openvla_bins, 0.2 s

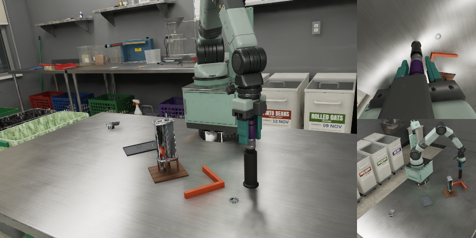R 211 54 856, 9 95 29, -79 25 -56, 46. Camera 480, -9 -95 -29

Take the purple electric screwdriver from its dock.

128 128 128 128 128 128 17
